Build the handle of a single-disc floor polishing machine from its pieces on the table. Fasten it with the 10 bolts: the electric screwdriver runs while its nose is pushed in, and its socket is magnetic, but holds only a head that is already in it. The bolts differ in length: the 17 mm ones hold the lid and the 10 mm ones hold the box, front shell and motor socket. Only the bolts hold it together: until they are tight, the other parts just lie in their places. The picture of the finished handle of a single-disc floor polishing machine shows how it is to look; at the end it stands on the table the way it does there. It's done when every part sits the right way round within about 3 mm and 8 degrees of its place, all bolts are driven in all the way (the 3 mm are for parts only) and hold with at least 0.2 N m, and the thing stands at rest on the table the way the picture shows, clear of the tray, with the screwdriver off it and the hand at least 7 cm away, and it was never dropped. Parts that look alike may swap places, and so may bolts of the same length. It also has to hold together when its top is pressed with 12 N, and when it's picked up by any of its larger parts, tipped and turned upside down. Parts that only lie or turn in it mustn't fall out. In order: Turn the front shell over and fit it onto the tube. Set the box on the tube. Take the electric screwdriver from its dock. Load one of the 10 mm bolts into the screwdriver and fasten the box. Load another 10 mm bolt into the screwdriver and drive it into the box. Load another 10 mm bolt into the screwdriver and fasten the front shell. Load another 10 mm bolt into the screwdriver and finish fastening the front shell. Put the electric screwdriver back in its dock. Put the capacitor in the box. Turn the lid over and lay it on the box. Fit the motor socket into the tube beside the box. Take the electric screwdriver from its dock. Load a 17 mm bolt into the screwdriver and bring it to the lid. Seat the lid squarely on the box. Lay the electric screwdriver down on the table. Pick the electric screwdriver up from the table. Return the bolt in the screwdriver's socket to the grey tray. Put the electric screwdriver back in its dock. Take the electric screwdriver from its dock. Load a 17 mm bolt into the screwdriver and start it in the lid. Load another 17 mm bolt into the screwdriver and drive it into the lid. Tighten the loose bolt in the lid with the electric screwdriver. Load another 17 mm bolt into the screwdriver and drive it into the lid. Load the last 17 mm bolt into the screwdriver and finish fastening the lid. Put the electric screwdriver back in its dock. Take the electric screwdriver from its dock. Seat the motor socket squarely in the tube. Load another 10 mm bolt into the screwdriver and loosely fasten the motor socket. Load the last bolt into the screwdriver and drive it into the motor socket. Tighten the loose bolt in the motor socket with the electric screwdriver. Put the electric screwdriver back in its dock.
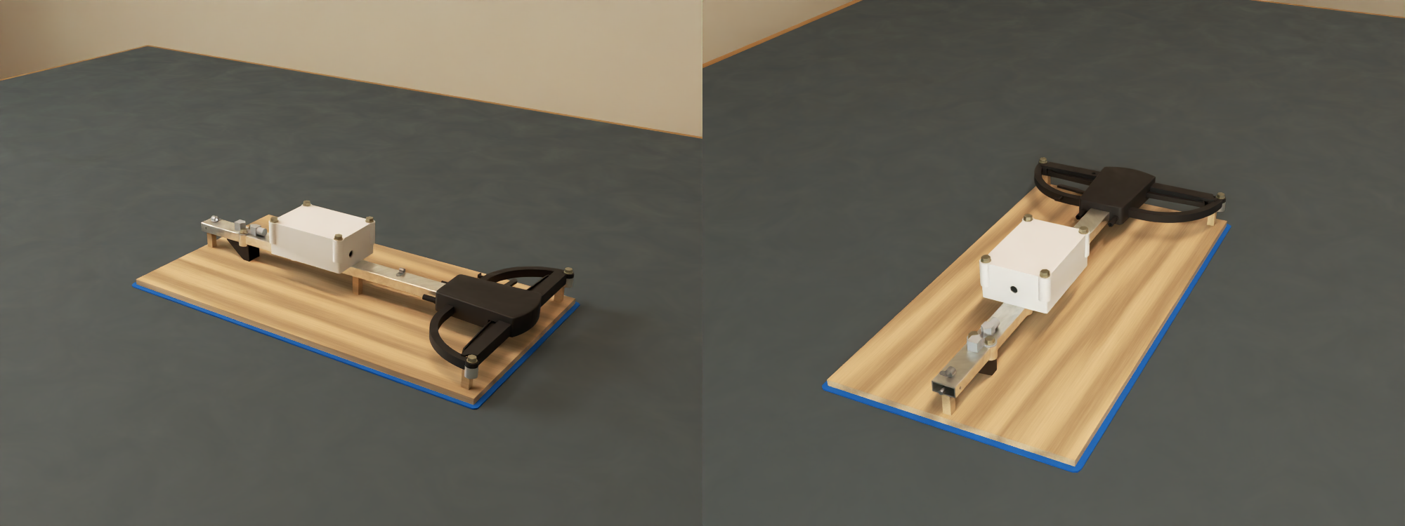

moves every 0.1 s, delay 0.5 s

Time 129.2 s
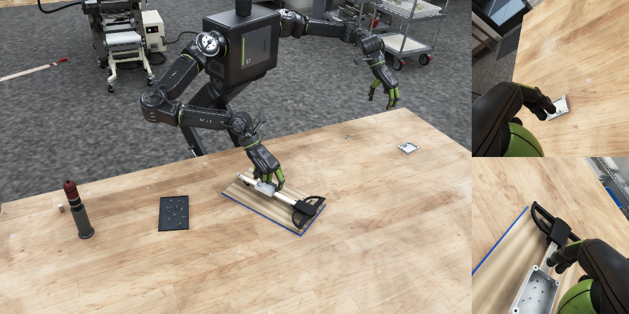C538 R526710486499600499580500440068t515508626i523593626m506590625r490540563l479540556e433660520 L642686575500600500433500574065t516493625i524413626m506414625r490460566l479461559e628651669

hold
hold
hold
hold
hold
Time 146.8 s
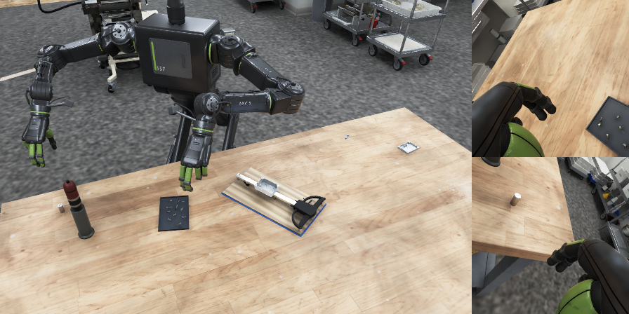C538 R333708513498600501490500401084t515497624i524597625m506596625r490540566l479539559e315659611 L469686460500600500529500596065t516493625i524413626m506414625r490460566l479461559e543651520

Lt545433468i509452471m499441480r492442553l488468544
Lt523440465i507469478m499451475r488400522l476425526
Lt504462475i504484485m499472479r489408485l476423500
Lt501487489i501493492m500489488r495455478l482451479
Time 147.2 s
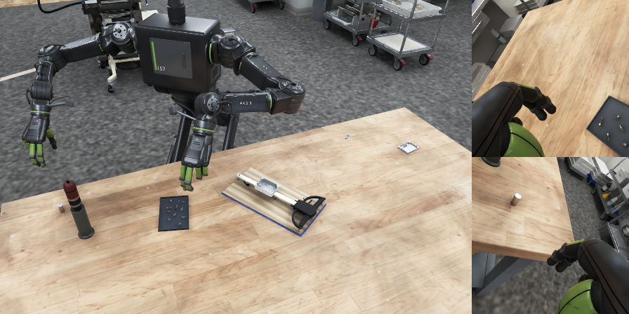C538 R333708513498600501490500401084t515497624i524597625m506596625r490540566l479539559e315659611 L469686460500600500529500596065t520491625i524409625m507412625r490460566l479461560e543651520

Lt498494496r499486487
Li500498497r500495494l497495493
Lt497497499r500496495
hold
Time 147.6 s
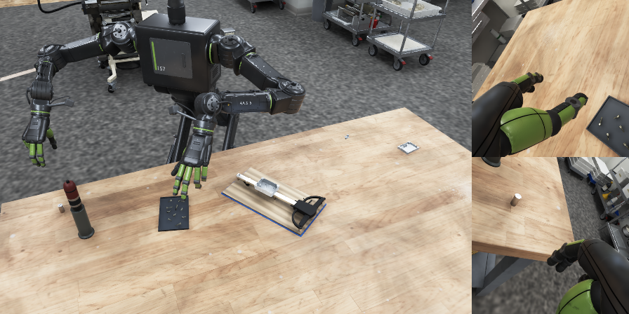C538 R333708513498600501490500401084t515497624i524597625m506596625r490540566l479539559e315659611 L469687460500600500529500596054t572423594i534359599m506350606r480382617l462407604e543651520

hold
hold
hold
hold
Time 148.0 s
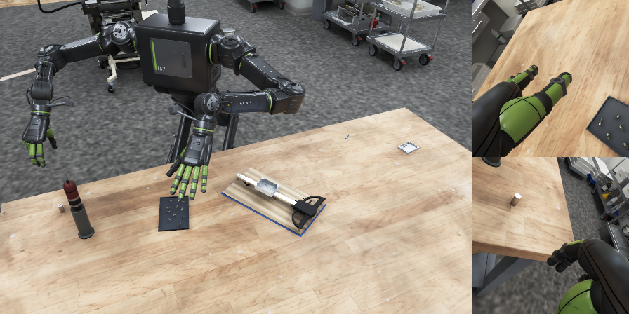C538 R333708513498600501490500401084t515497624i524597625m506596625r490540566l479539559e315659611 L469686460500600500529500596049t570413587i534355594m506343598r477353595l451377583e543651520

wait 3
Li500499498m500502503r500503504l500500501
L496499500500500503500i499509509m500514515r502514515l502509510
L490498498500499507500r502514515
L479497495500497514500i499506506m500511511r501506506l502509509
L467497492500496521500i500503502r500503503l501504503
L459497490501496527500i501497497l501502502
L455498489501496530500i501497496
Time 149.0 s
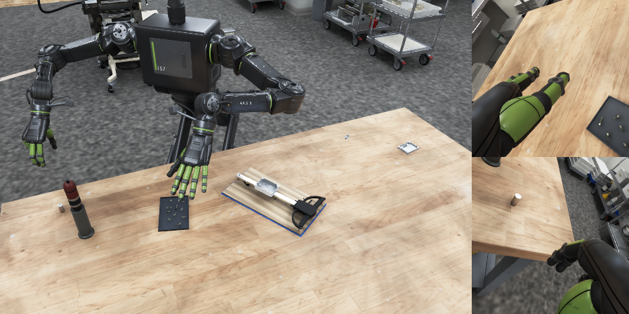C538 R333708513498600501490500401084t515497624i524597625m506596625r490540566l479539559e315659611 L468686459498600500529501596044t569413587i533359600m506347603r478357599l451379586e543651520

L453499489502495531500i500496496m500501500
L452500489502495531500i500497496l500501500
L452500489502496531500
L451500488503496531500e471530498
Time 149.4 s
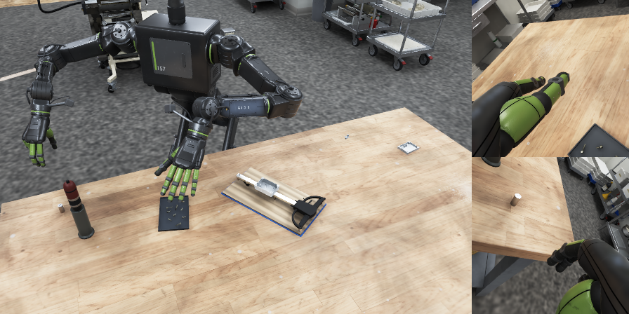C538 R333708513498600501490500401084t515497624i524597625m506596625r490540566l479539559e315659611 L451685455465594500522508597034t569413587i532369609m506358614r479366609l454387594e540656518

L451500487503496531500r500498498
L450501487503497531500i501492492m500501501l500501501
L450502488504498532500t499499500i501493492m500502502r500500499l501502502
L451502489505498532500t497498499i501495495m500503503r500502501l501502502
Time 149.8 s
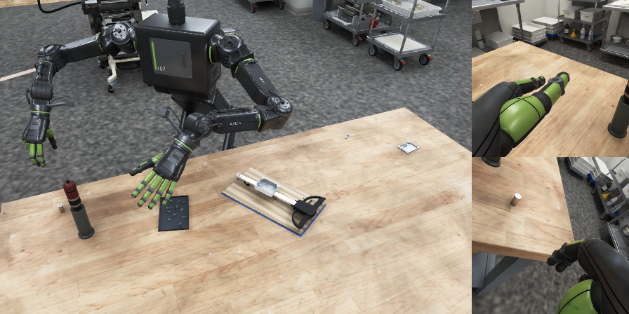C538 R333708513498600501490500401084t515497624i524597625m506596625r490540566l479539559e315659611 L429685450428569500512512599034t569413587i532368609m506359614r479367609l454389594e531668517

L452502491505498530500i500499498m500504503r500504503l501503502
L453502493504498527500t497498499m500504502r501505504l501503502
L459499496503498521500t496497499m500503502r501505504l501503502
L467498500501499513500t503502501i500501500m500495496r500498499l499496497
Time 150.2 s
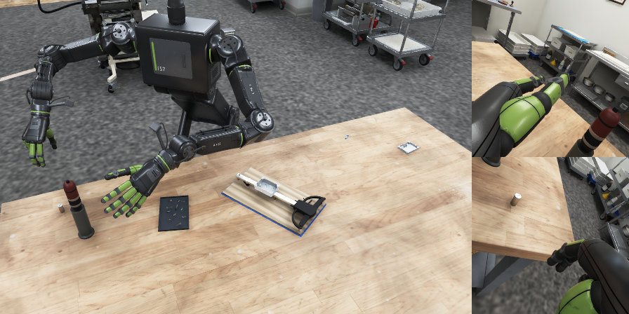C538 R333708513498600501490500401084t515497624i524597625m506596625r490540566l479539559e315660611 L409684445406535500504510599035t569412587i533364605m506360615r479365607l454389595e514680517

L477499504501499507500
L487498505
L495500503r500499499
L499498501
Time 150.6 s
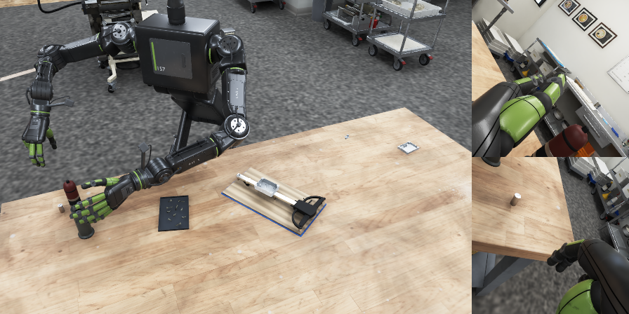C538 R333708513498600501490500401084t515497624i524597625m506596625r490540566l479539559e315660611 L389683442400497499499505600029t565409585i532366607m506365618r479371612l455393598e494680514

hold
hold
hold
hold
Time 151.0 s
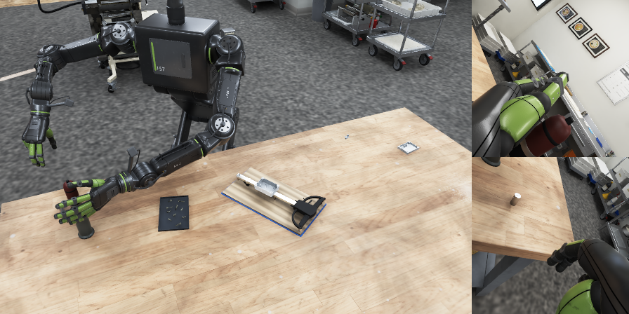C538 R333708514498600501490500401084t515497624i524597625m506596625r490540566l479539559e315660611 L382683443400491499498504600033t569412587i532369610m506359614r479367609l454388594e486681515

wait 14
L500498502
L498498504
L494498506
L492497507499499501500
L490497508
L489497509500499500500
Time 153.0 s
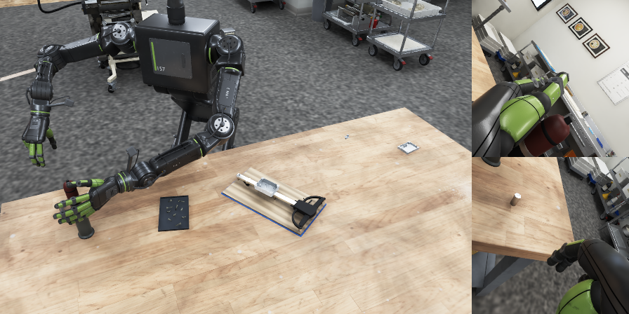C538 R333708513498600501490500401084t515497624i524597625m506596625r490540566l479539559e315660611 L382683443400491498498504600033t569412587i532369610m506359614r479367609l454388594e486681515

L491497507
L492498505
L494498504
L497498503
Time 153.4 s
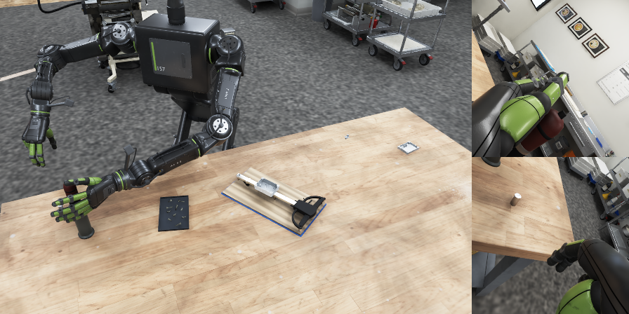C538 R333708513498600501490500401084t515497624i524597625m506596625r490540566l479539559e315660611 L378683445400491498497505600033t569412587i532369610m506359614r479367609l454388594e483683518

L499499502
hold
hold
hold
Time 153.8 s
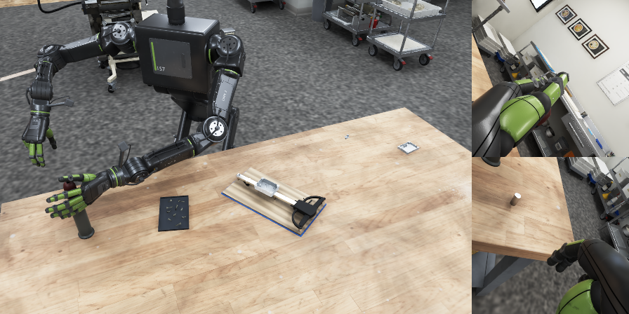C538 R333708514498600501490500401084t515497624i524597625m506596625r490540566l479539559e315660611 L374682447400491497497504600033t569412587i532369610m506359614r479367609l454388594e479686520

Ll499500500
Li500498497
Lt499498498i497513505m500509505r501503502l500501501
Lt498495496i493534504m499529508r503519507l504509505
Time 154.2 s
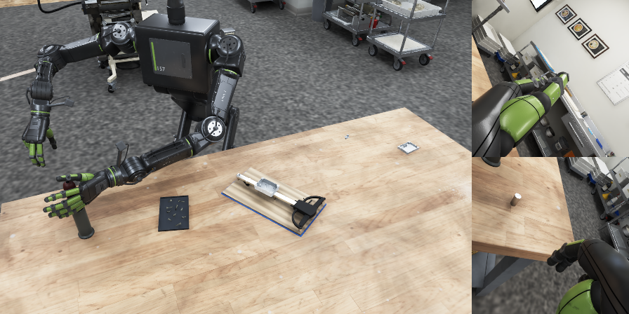C538 R333708513498600501490500401084t515497624i524597625m506596625r490540566l479539559e315660611 L373682447400491497497504600033t569412587i532369610m506359614r479367609l454388594e478686520

Lt496494496i492544496m499546502r506539505l508524506
Lt496495497i495532489m499543492r506545495l511534500
Lt497497497i498514493m500524491r504532489l509530494
Li500505496m500508496l505519491
Lm500503498l503510493
Ll502506495
Ll502504497
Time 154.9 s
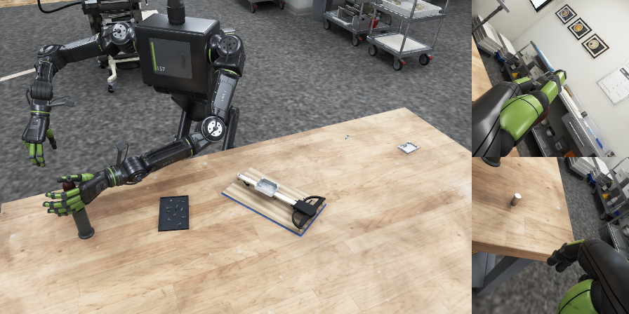C538 R333708513498600501490500401084t515497624i524597625m506596625r490540566l479539559e315660611 L373682447400491497497504600000t566407583i524410611m505399620r484399616l460406600e478686520

Li499513493m500515492r501514493l501502499
Ll500500501
Li499512492m500513491r501513492
Li500510491m500511490r500510490
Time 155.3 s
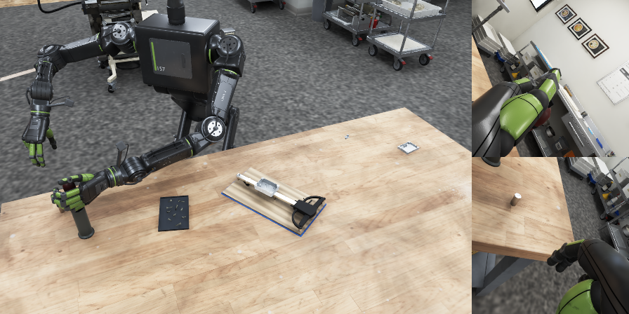C538 R333708513498600501490500401084t515497624i524597625m506596625r490540566l479539559e315660611 L373682447400491497497504600000t564405580i523419605m505416612r487421605l468432590e478686520

Li500509491m500510490r500509490
Li500499501m500509489r500508489
Li500496504m500507489r500501499
Lm500506488r501498502
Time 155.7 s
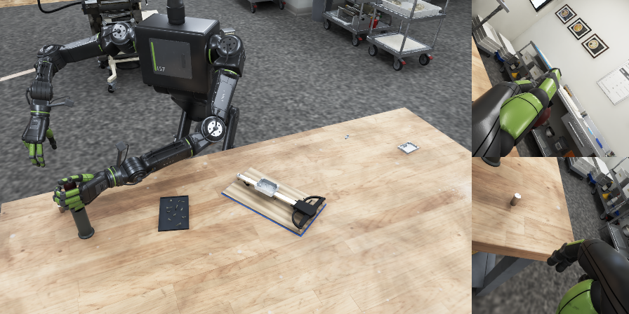C538 R333708513498600501490500401084t515497624i524597625m506596625r490540566l479539559e315659611 L373682447400491497497505600000t564405580i523431598m505429604r487434599l469432590e478686520

Li500502498m500501499r501501499l501504497
Lm500501498r501501498
Li500503497m500501498r500502498l500504497
Li500503497r500502497l500504498
